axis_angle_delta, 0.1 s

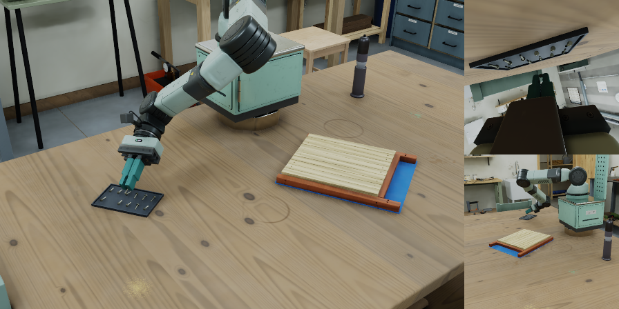R 205 -521 53, 53 -70 -48, 82 57 9, 6. Camera 1258 -960 778, -71 50 -50, 58 82 0

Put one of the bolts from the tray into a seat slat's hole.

position: 2.3 3.6 1.0; rotation: 0.76 -0.50 -0.42 8.8; gripper: 0.0
